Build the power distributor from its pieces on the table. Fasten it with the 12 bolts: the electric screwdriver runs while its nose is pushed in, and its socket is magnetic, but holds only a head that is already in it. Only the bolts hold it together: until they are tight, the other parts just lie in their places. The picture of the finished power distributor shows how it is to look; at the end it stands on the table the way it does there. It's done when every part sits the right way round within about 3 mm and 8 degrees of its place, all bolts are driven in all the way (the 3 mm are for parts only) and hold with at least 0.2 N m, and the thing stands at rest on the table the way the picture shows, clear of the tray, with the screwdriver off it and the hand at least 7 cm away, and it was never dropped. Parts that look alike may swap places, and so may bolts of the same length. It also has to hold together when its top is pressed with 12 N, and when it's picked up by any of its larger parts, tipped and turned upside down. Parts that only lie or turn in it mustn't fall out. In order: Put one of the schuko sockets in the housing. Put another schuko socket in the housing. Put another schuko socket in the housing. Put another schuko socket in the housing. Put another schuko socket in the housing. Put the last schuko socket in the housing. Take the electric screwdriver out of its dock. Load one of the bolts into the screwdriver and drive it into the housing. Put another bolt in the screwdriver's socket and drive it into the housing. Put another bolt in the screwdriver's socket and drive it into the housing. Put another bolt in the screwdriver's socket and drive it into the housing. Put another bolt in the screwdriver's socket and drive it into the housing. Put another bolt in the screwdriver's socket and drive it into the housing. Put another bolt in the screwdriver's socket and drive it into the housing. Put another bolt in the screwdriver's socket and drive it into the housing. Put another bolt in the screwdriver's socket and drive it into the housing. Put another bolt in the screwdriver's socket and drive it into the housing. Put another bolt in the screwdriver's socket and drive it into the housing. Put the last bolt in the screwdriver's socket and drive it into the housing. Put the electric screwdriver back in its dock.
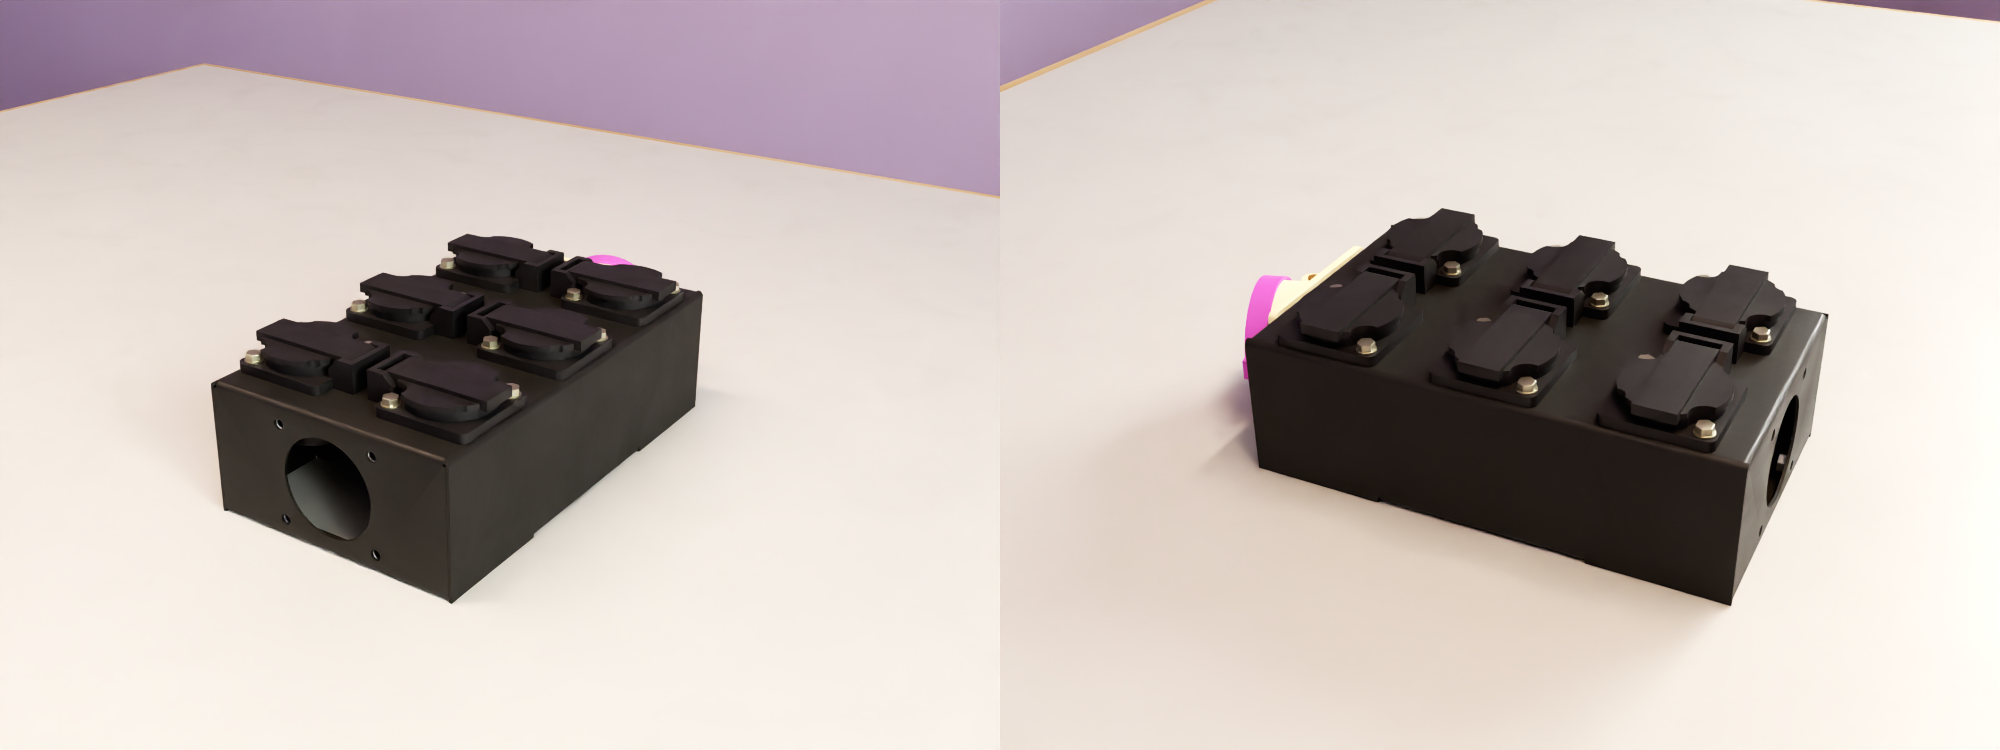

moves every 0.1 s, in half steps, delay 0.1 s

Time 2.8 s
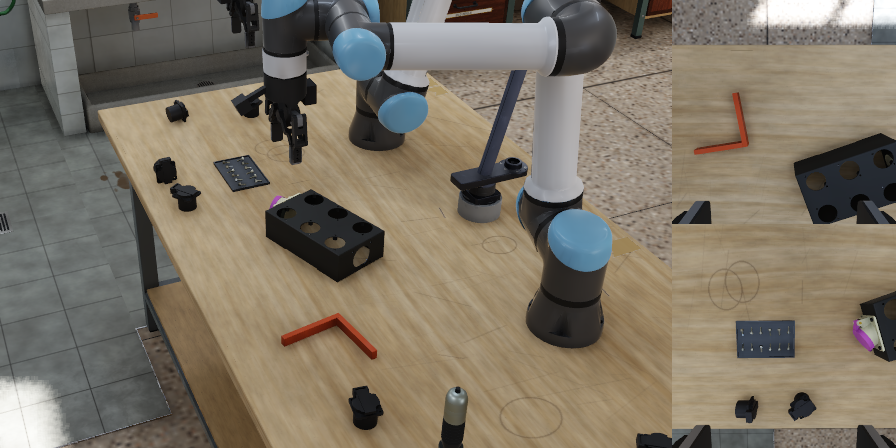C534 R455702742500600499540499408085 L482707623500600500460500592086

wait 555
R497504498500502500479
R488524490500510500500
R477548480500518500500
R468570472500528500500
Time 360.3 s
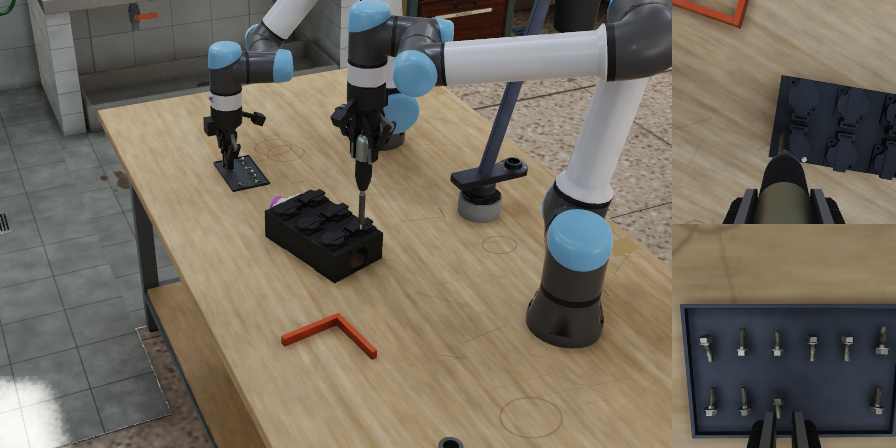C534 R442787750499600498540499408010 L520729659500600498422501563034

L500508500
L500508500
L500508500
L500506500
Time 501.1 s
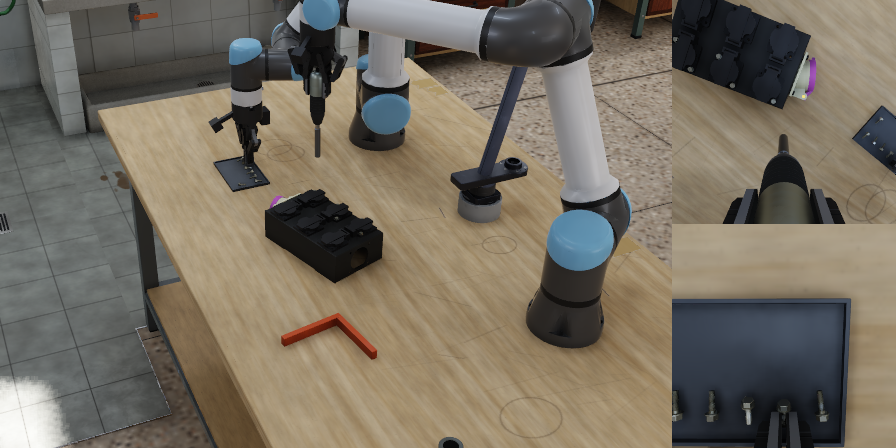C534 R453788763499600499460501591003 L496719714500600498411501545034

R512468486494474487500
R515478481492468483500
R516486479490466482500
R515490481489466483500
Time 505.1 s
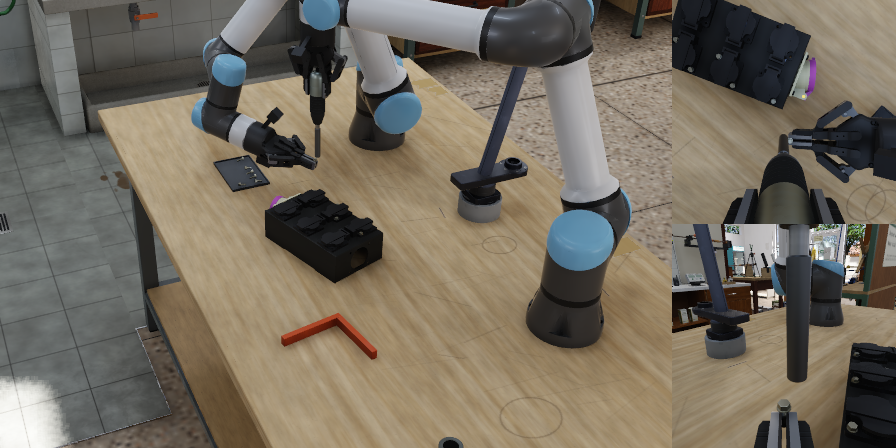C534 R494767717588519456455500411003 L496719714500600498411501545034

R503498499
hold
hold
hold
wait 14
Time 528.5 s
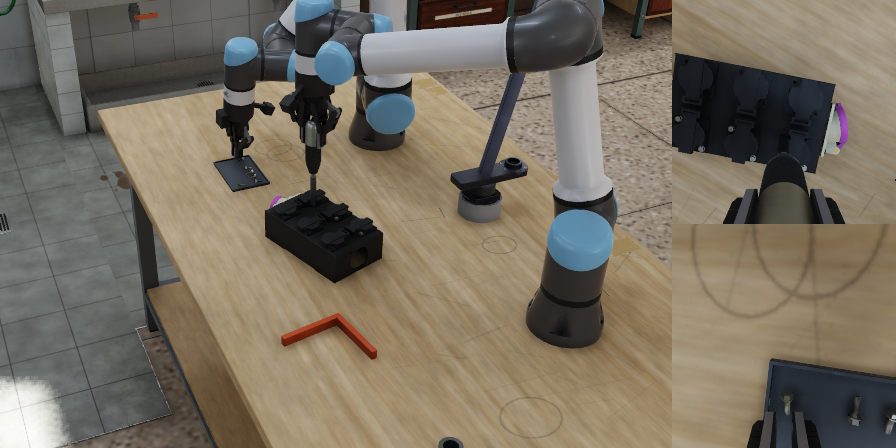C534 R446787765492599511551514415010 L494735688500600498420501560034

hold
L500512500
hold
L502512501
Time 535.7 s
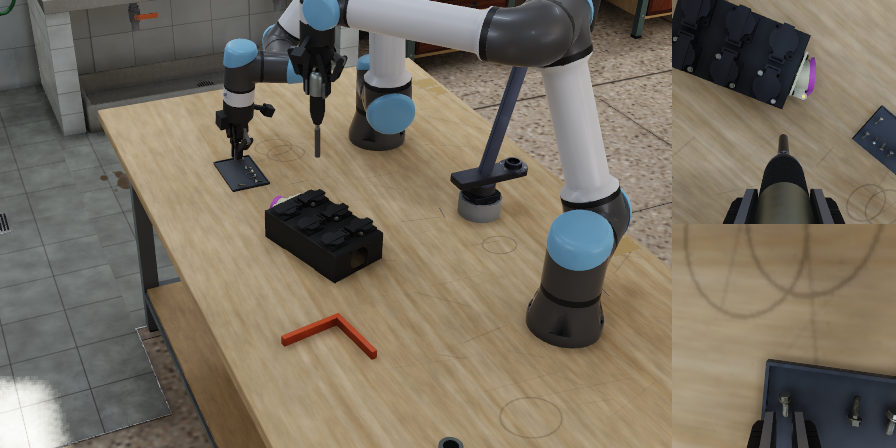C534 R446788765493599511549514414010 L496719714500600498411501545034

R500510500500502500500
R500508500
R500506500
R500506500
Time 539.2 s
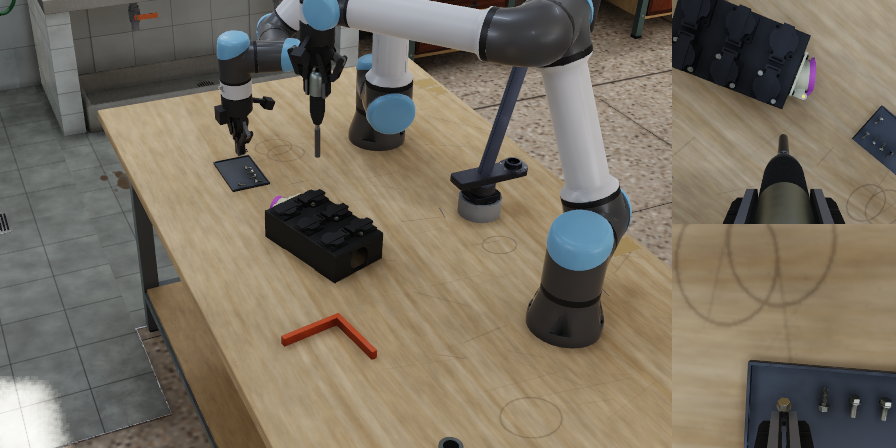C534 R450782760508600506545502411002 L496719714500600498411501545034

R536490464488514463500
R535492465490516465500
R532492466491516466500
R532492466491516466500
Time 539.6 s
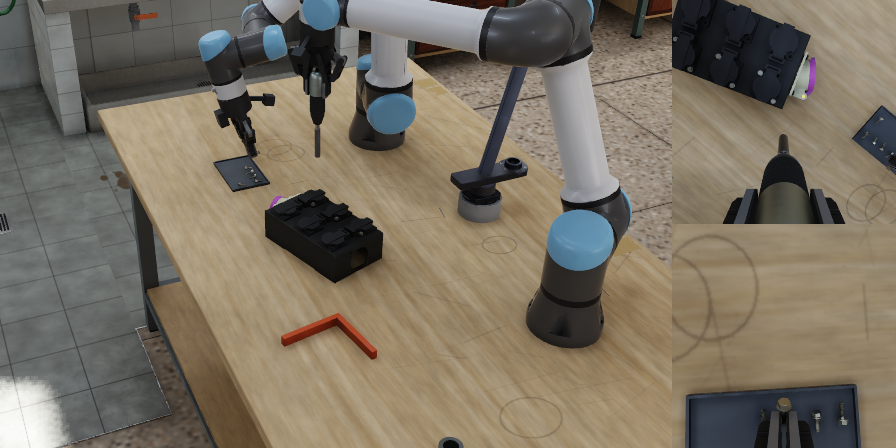C534 R458780753532595496533485407002 L496719714500600498411501545034

R533490464492516464500
R532490466494518465500
R532490466497518465500
R532490466497518465500
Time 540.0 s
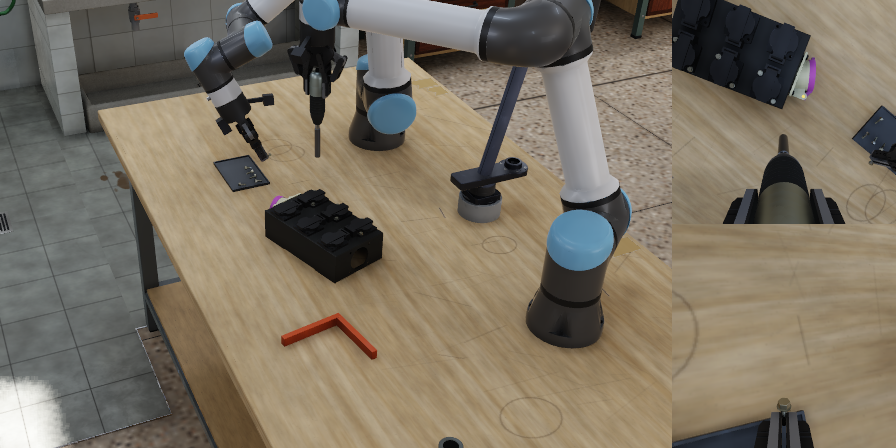C534 R465778745553583487516475405002 L496719714500600498411501545034

R530490465497518465500
R530490465500518464500
R531492468500518464500
R531490468501518465500
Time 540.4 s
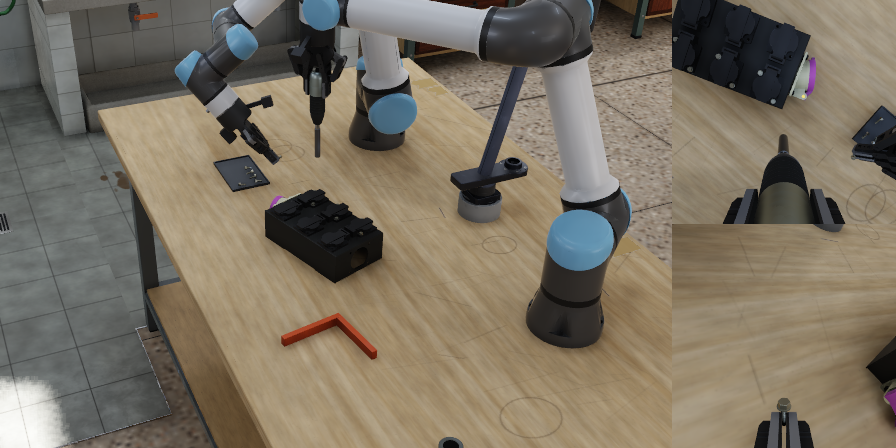C534 R472776738571567478497473404002 L496719714500600498411501545034

R530490469503518466500
R530490469503518466500
R530490469504518464500
R528490468506518466500
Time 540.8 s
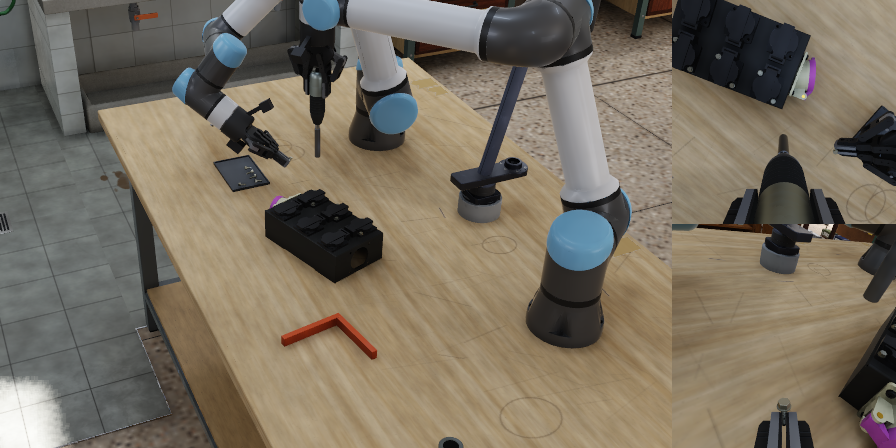C534 R478773731582549469478478405002 L496719714500600498411501545034

R528490468506518466500
R530488469507518467500
R532486466509516468500
R537484465507514471500
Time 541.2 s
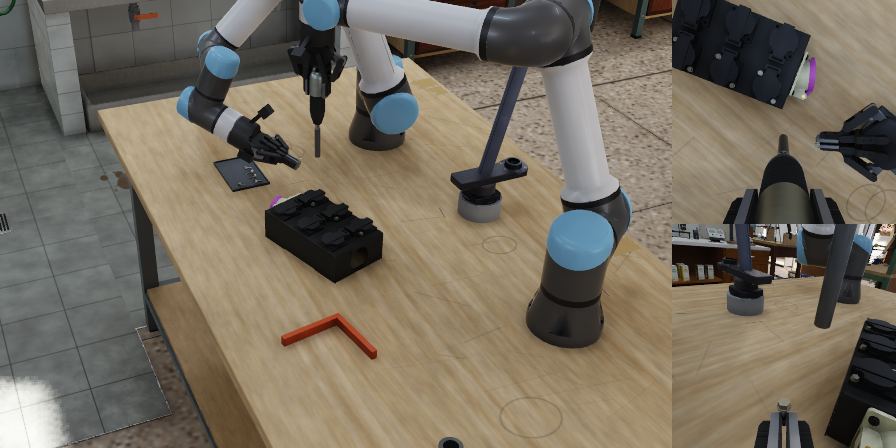C534 R485771724587530461462491408002 L496719714500600498411501545034

R545482467505512477500
R540482476503508488500
R529486485
R515494491
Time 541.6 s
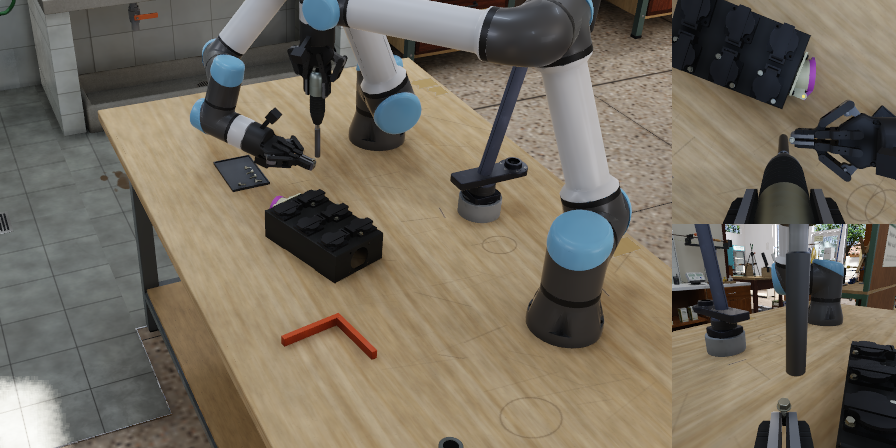C534 R493767718587519455454500411002 L496719714500600498411501545034

R507498497
hold
hold
hold
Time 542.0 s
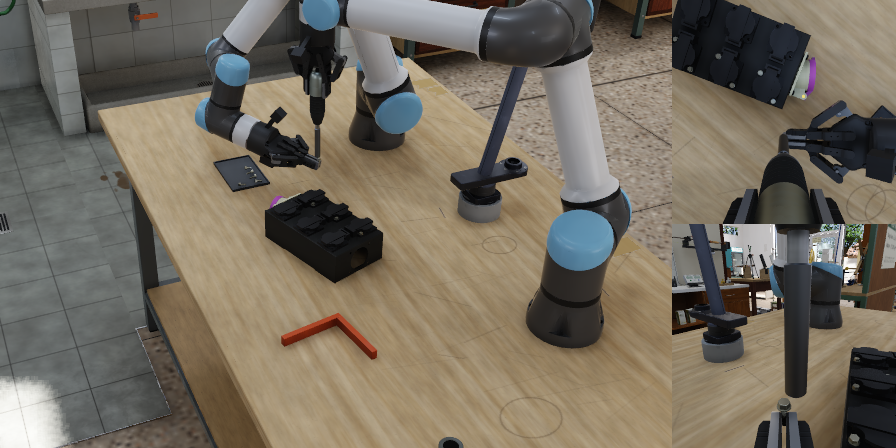C534 R495767717587519455454500411002 L496719714500600498411501545034

hold
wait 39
L502500504500504500500
L505502510500510500500
L505504510500514500500
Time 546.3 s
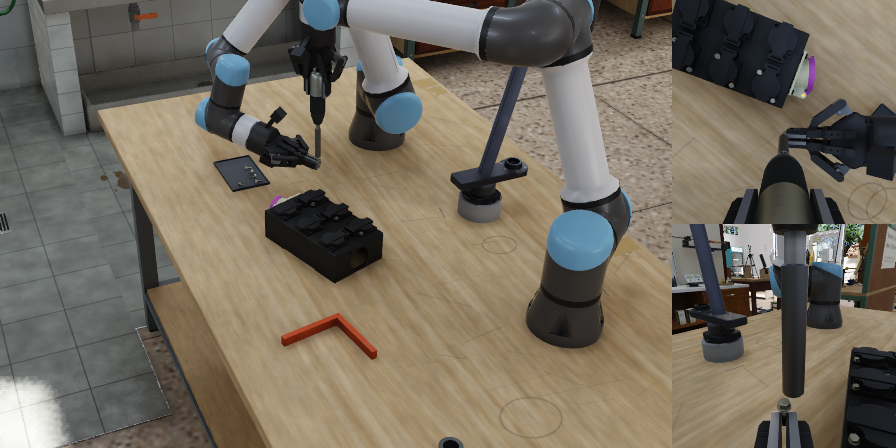C534 R495767717587519455454500411002 L497720715500600498412501548034

L502504504500516500500
L500504500500512500500
L500504500
L502504501
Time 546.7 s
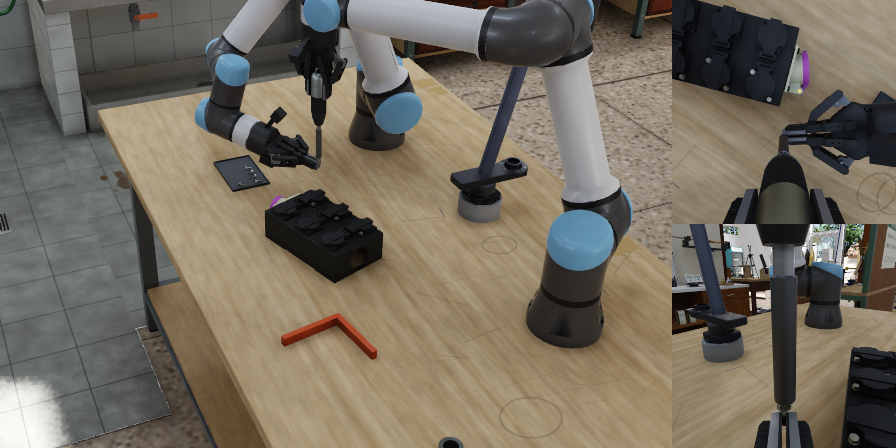C534 R495767717587519455454500411002 L497721716500600498417501556034

L500502500
L500502500
L500502500
R500498500 L500502500500496500500
L500502500500492500500
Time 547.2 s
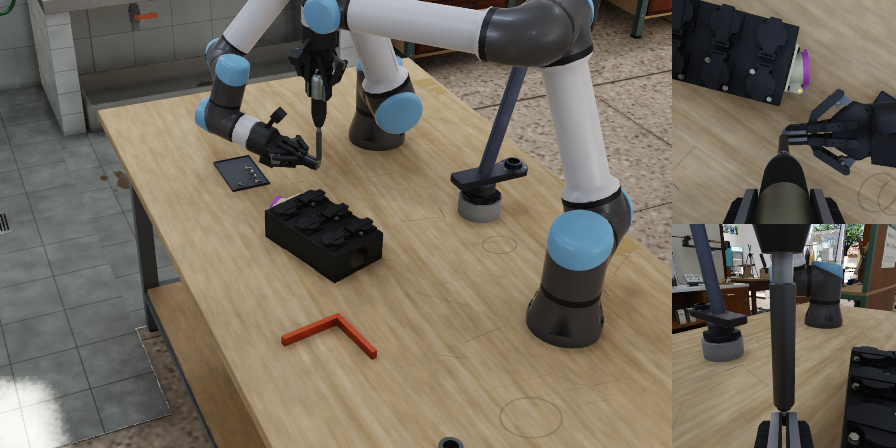C534 R495767717587520455454500411002 L497722716500600498417501555034

L500502500500498500500
L500502500500514500500
L500502500500518500500
hold
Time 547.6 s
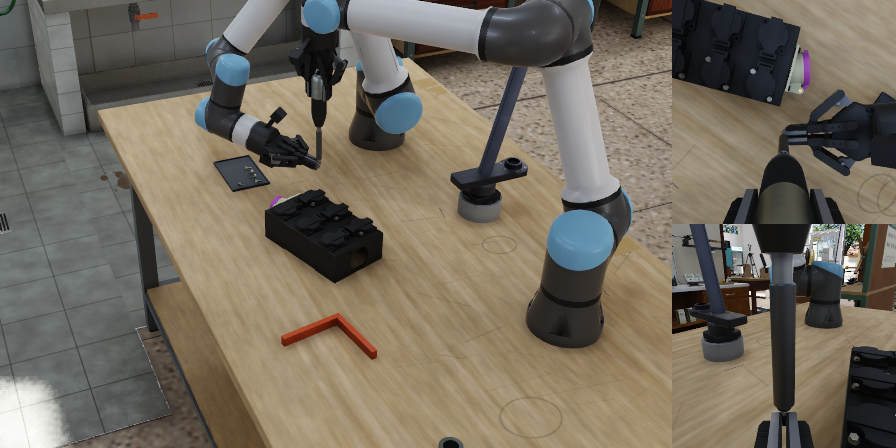C534 R495766717587520455454500411002 L497722716500600498419501559034

hold
hold
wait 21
R500500500500500500514
R500500500500500500504
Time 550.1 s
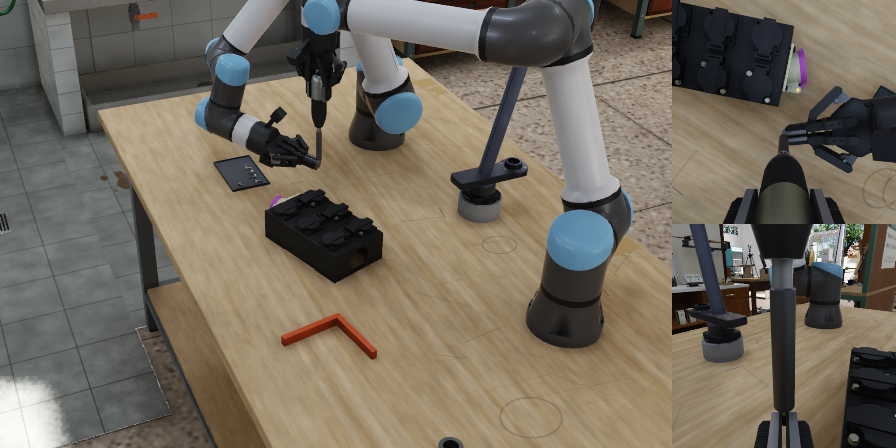C534 R495766717587520455454500411010 L497722716500600498420501560034

hold
hold
hold
hold
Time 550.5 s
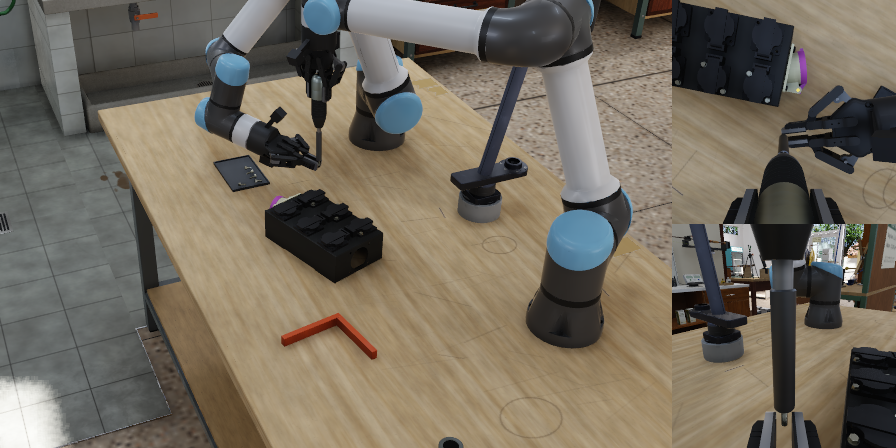C534 R495766717587520455454500411010 L497722716500600498420501560034

hold
hold
hold
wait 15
R496502502
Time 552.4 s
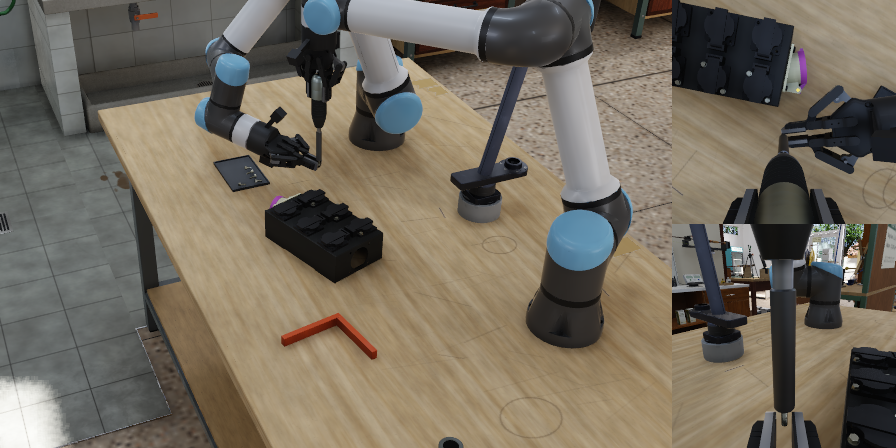C534 R495766717587520455454500411010 L497722716500600498420501560034

R486506507 L500492500
R474508514503500499500 L496486495
R464510522512500500500 L483488475
R462512525523500501500 L468496450
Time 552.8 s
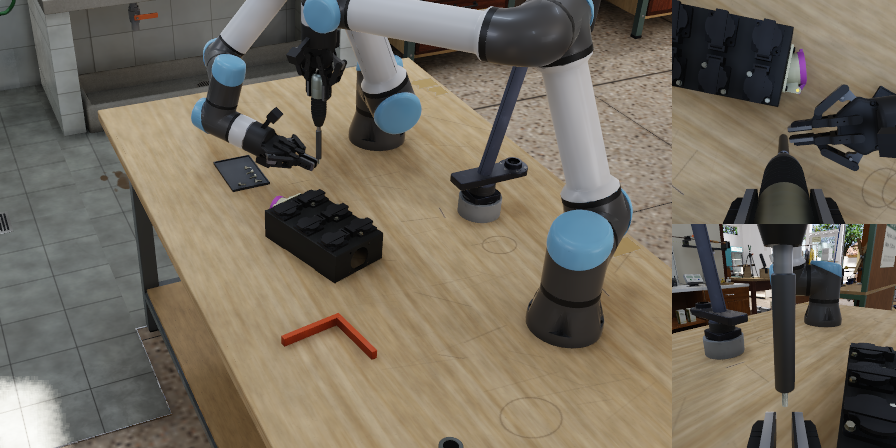C534 R491768719587520456454502411010 L496720715500600498420501560034

R471512526531500504500 L458504432
R481508521536502504500 L456508428
R482506520537504505500 L454508427
R484506521537506505500 L454510427
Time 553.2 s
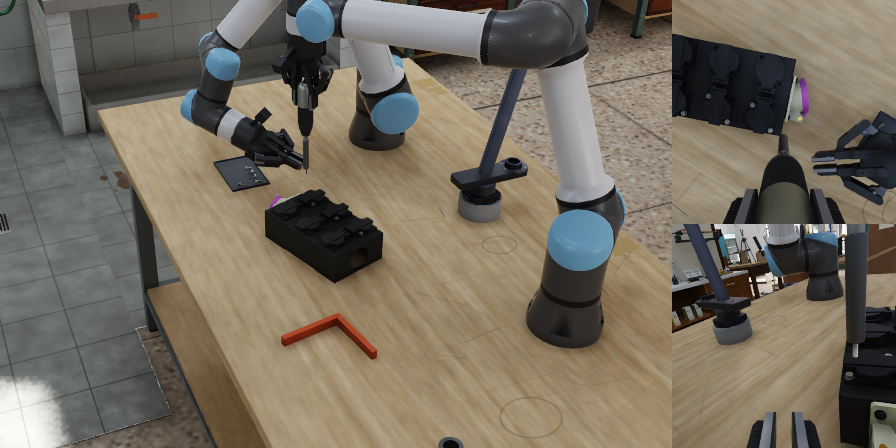C534 R485770724586532461453522415010 L487722700500600499420501560034

R484506518534508506500 L461512436
R484506518536508507500 L470518447
R482506520535510509500 L484518470
R485506519533512507500 L494514491
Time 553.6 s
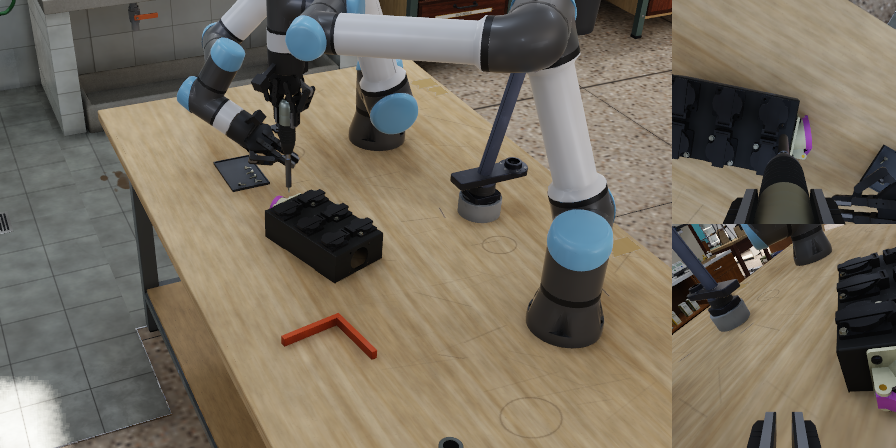C534 R481771729582545466446542426010 L479726687500600499420501560034

R485506519533514507500
R484506518532514509500
R484506518532514509500
R484506518532516509500
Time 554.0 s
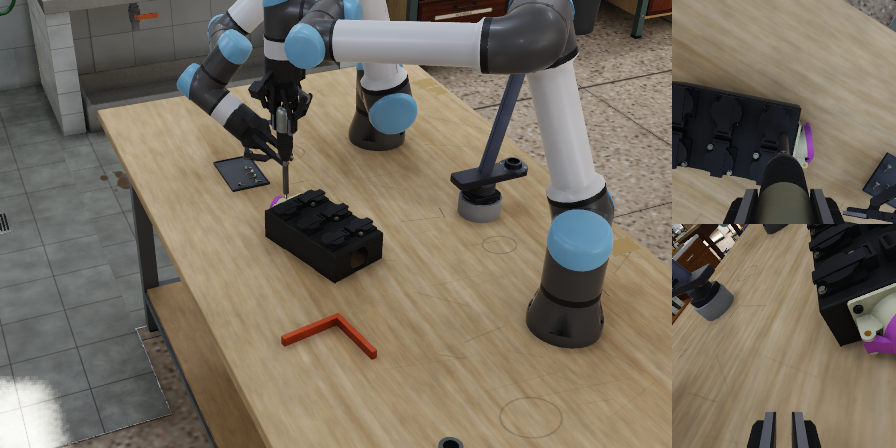C534 R477773733576558470437554445010 L479727687500600498420501560034

R485504519531518511500
R485504519531518511500
R485506516528520511500
R485506516528522511500
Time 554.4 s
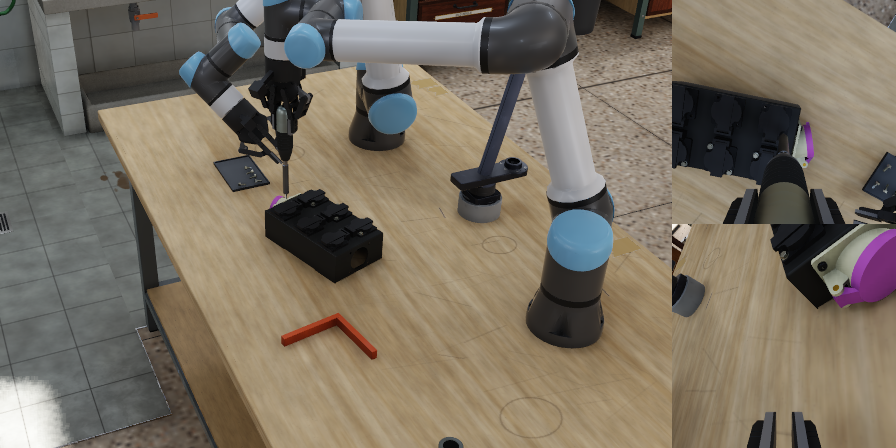C534 R474774737568569475427560468010 L479727687500600498420501560034

R485504516528522511500
R484504518526522512500
R484506518526524512500
R485506516526524512500
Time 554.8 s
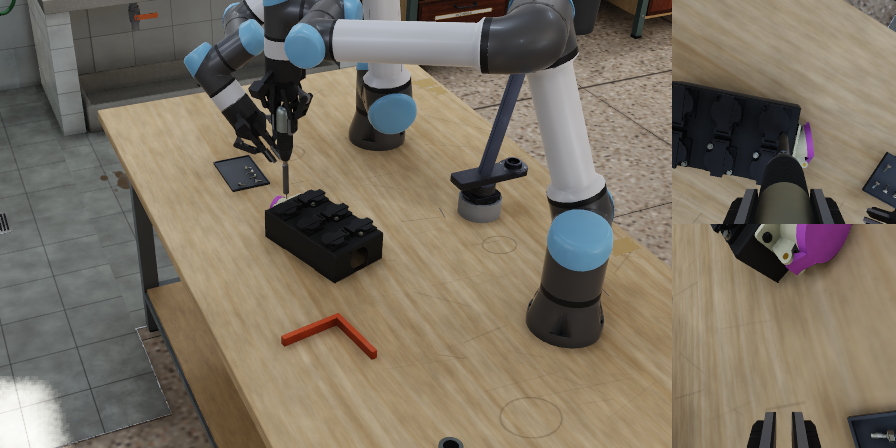C534 R470775741558579479419558494010 L479727687500600498420501560034

R485506516523524513500
R485504516522526514500
R484504518522528514500
R485504519520528513500
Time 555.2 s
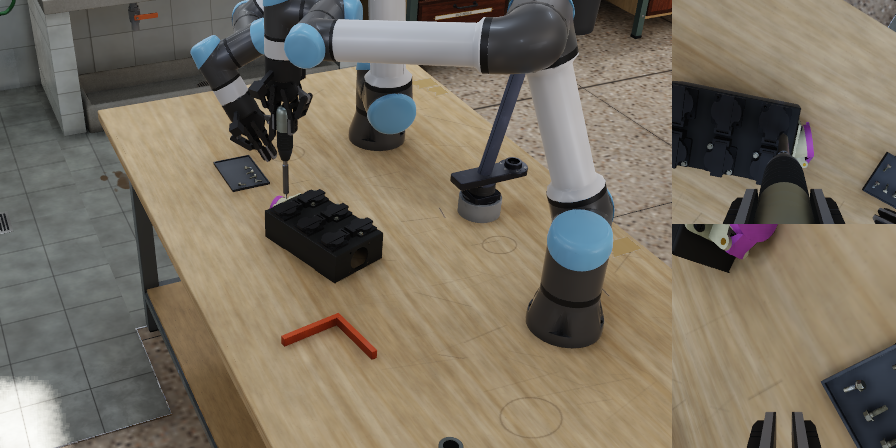C534 R467776744546587483415549520010 L479727687500600498420501560034

R487506516520526513500
R486504515519528515500
R486504515517528514500
R485504516517530514500
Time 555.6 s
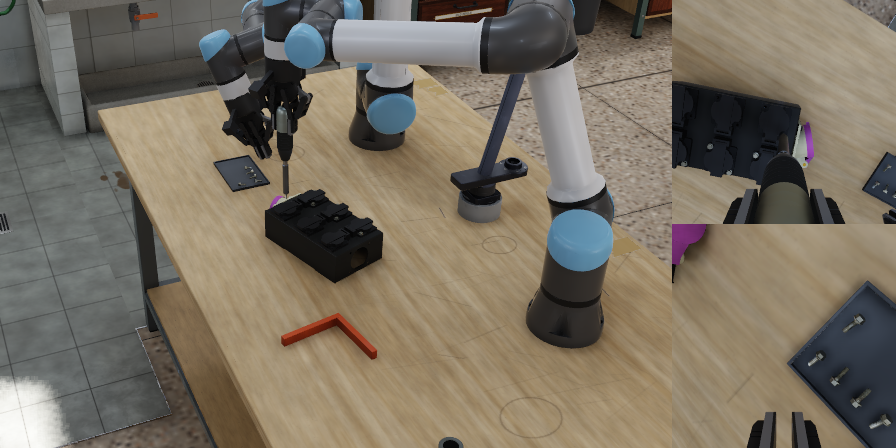C534 R464777748535593487418537544010 L479727687500600498420501560034

R486504515516530515500
R486504515513530516500
R485506516513530516500
R485506516513530516500
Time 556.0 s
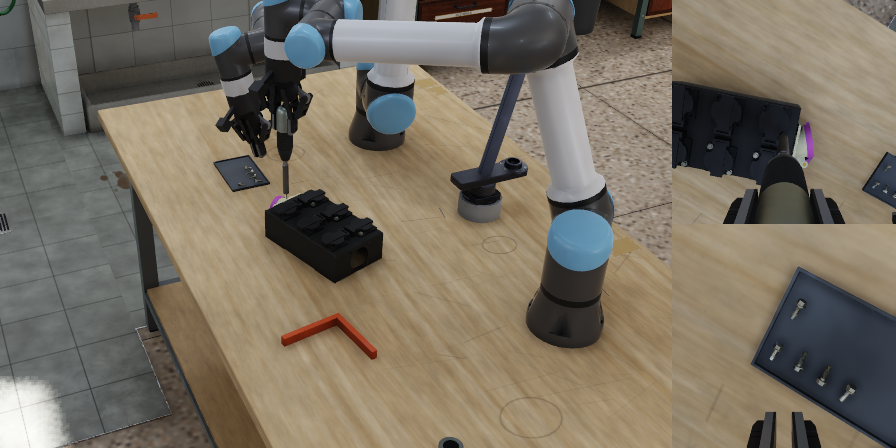C534 R460778752522597491428522566010 L479727687500600498420501560034

R487506516512530515500
R487508516509532515500
R486510517509532515500
R487514516509532515500
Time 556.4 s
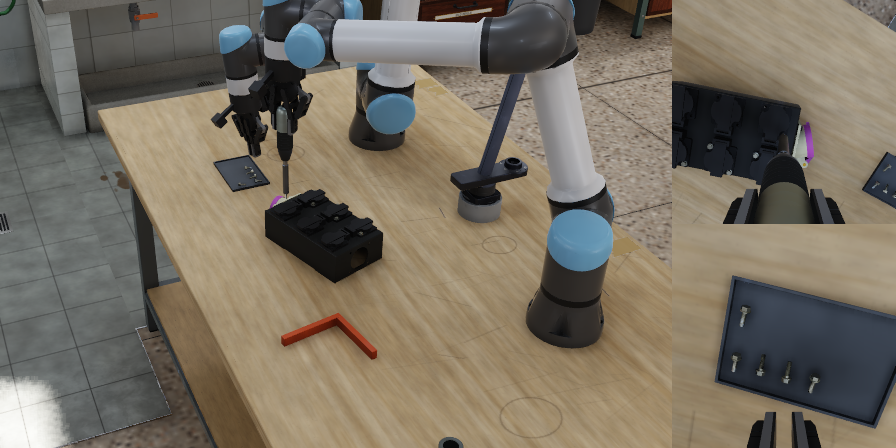C534 R457780755510599495444509582010 L479727687500600498420501560034

R490524512507526514500
R491532511504520512500
R497530505503512507500
R499524502
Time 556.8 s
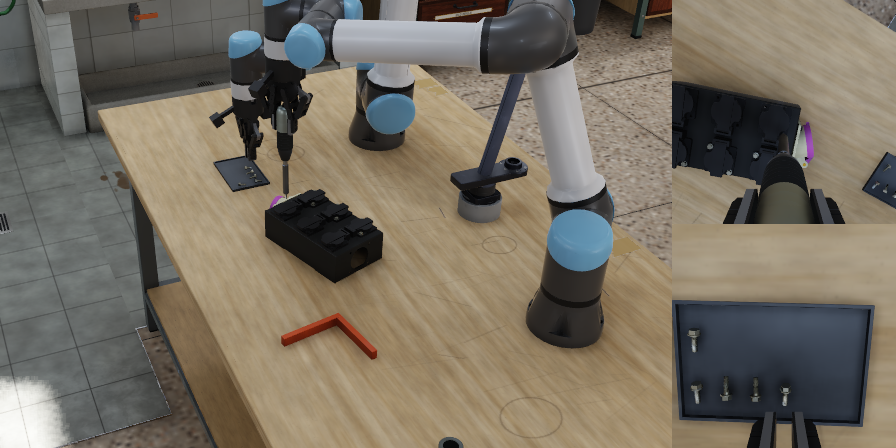C534 R455785758500600499460501592010 L479727687500600498420501560034

R500512500
hold
hold
hold
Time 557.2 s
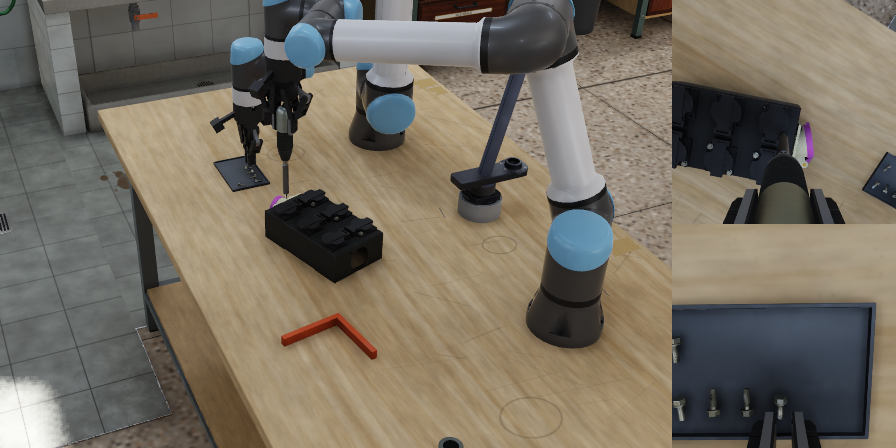C534 R455788758500600499460501592010 L479727687500600498420501560034

hold
hold
hold
hold
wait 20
